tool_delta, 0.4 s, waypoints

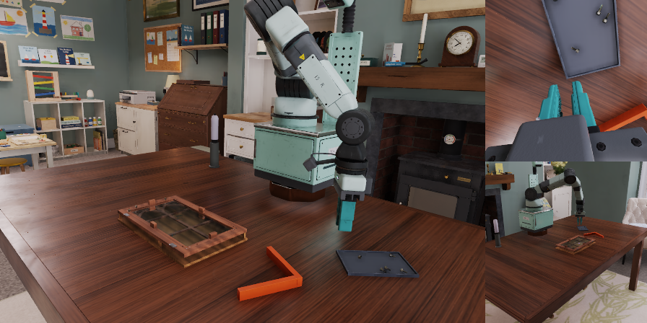R 241 319 713, 0 100 1, -10 0 -100, 18. Camera 395, 1 25 97, 100 -3 0

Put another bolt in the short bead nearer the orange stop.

R587506519499501489500
